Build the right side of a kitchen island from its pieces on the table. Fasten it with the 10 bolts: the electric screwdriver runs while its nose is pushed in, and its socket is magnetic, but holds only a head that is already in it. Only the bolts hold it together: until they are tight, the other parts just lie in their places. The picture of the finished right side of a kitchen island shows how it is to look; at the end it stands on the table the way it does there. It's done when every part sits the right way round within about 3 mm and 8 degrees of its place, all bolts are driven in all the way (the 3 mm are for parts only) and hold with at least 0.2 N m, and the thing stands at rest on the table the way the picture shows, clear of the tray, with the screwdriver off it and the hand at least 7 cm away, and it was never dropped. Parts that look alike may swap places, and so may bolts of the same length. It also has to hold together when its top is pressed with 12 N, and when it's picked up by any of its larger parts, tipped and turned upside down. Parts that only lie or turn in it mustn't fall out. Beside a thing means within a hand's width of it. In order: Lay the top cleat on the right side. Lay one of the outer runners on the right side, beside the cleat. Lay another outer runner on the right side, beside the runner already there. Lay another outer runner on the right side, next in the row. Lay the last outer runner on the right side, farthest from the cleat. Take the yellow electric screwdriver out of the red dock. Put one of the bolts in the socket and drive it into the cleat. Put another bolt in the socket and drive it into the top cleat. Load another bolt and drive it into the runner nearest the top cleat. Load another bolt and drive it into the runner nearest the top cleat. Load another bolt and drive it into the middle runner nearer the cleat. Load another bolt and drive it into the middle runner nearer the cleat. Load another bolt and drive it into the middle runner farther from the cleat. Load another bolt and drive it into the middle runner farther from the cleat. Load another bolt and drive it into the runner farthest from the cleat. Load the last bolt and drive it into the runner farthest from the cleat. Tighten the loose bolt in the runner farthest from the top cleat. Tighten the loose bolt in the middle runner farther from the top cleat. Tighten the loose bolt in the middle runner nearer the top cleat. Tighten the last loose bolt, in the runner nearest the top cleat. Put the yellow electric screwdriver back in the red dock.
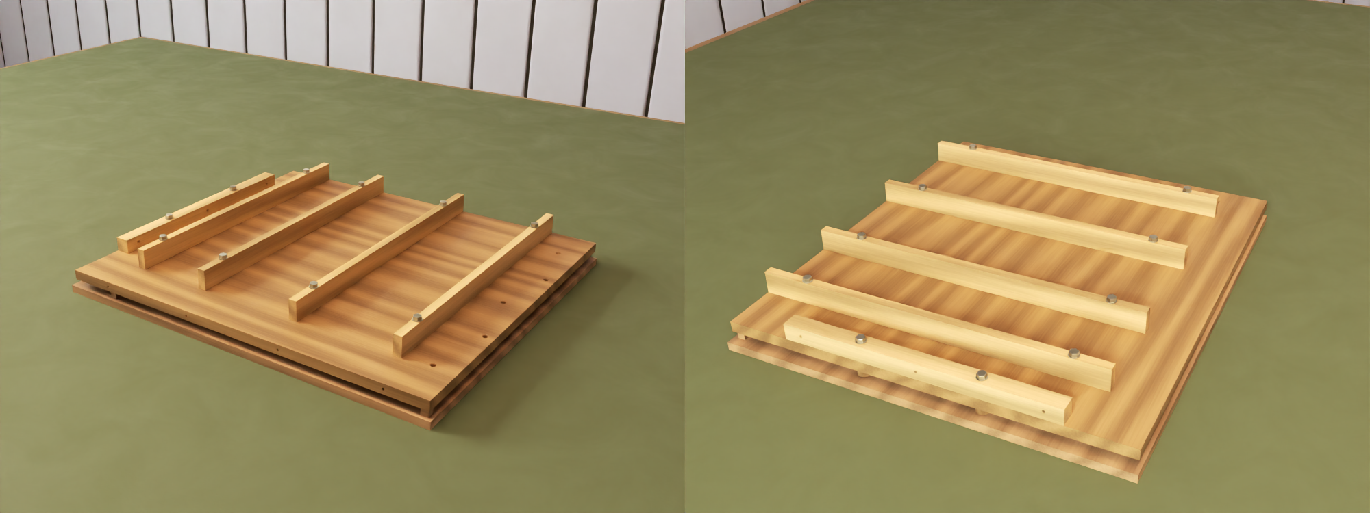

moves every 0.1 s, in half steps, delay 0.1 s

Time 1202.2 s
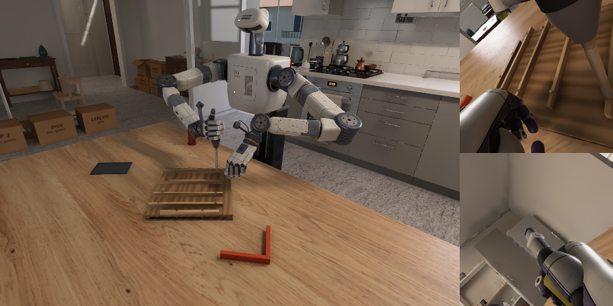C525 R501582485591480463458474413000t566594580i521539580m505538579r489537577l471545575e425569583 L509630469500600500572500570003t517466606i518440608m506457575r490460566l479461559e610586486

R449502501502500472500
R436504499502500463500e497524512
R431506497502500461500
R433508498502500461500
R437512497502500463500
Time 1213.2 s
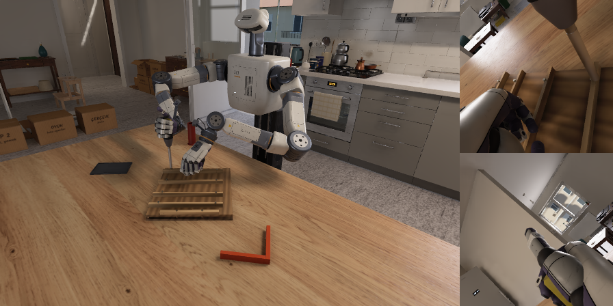C525 R452581478560483422421472445000t566594580i521539580m505538579r489537577l471545575e416568597 L468630473500600500572500570003t517466606i518440608m506457575r490460566l479461559e566604485

hold
hold
hold
hold
hold
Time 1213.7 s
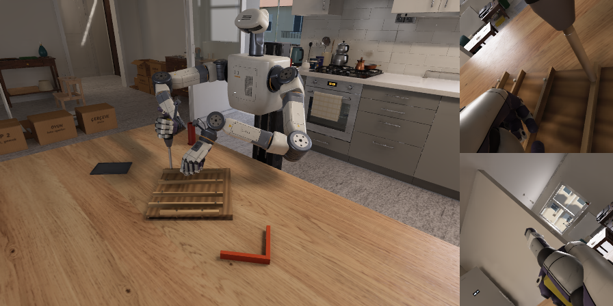C525 R452581477560483422421472445000t566594580i521539580m505538579r489537577l471545575e416568596 L468630473500600500572500570003t517466606i518440608m506457575r490460566l479461559e566604485

hold
hold
hold
hold
R498514499
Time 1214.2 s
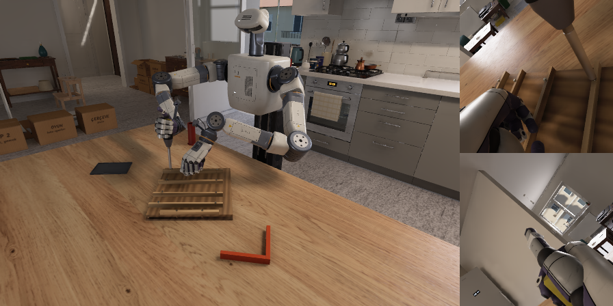C525 R452581477560484422421472445000t566594580i521539580m505538579r489537577l471545575e416568596 L468630473500600500572500570003t517466606i518440608m506457575r490460566l479461559e566604485

hold
hold
hold
hold
hold
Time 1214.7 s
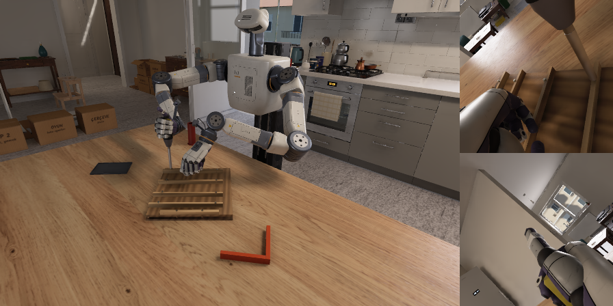C525 R452582477560484422421472445000t566594580i521538579m505538578r489537577l471545575e416568596 L468630473500600500572500570003t517466606i518440608m506457575r490460566l479461559e566604485

R500510500i500499495
hold
hold
hold
hold
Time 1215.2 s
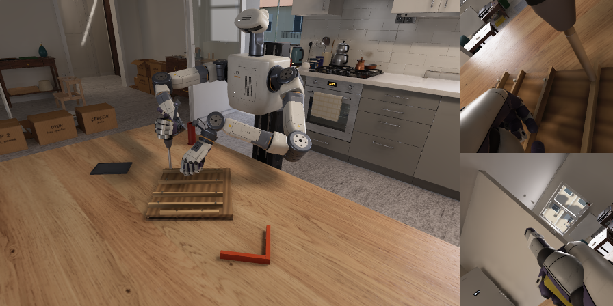C525 R452582478560483422421472445000t567594580i521538579m505538578r489537577l471545575e416568596 L468630473500600500572500570003t517466606i518440608m506457575r490460566l479461559e566604485

hold
hold
hold
hold
hold
